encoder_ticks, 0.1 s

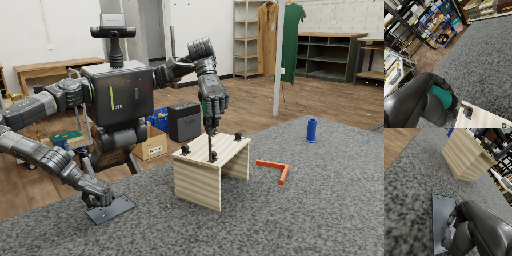R joints 74 69 -81 101 -75 49 136, 466 -283 13, 0 0 -100, 43 90 0, 2, tips 18 35 106, 19 59 108, 7 44 74, -10 40 66, -21 39 60. L joints 119 7 -98 48 94 -67 23, 683 16 304, 0 2 -100, -94 34 1, 29, tips 15 -20 124, 24 -64 126, 7 -64 125, -10 -43 56, -22 -42 51. Torso joints 208. Base. Camera 1336 -492 600, -77 53 -35, 57 82 -4
2894,2835,1122,3195,1189,2609,3597,2,18,35,106,19,59,108,7,44,74,-10,40,66,-21,39,60,3400,2127,933,2594,3121,1291,2305,29,15,-20,124,24,-64,126,7,-64,125,-10,-43,56,-22,-42,51,208,0,0,2048

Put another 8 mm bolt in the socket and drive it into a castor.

2881,2834,1117,3197,1183,2592,3596,2,18,35,106,18,58,107,7,44,75,-10,41,65,-21,39,60,3396,2129,931,2600,3119,1294,2309,14,17,-47,117,22,-50,122,6,-53,120,-10,-43,56,-21,-41,51,208,0,0,2048
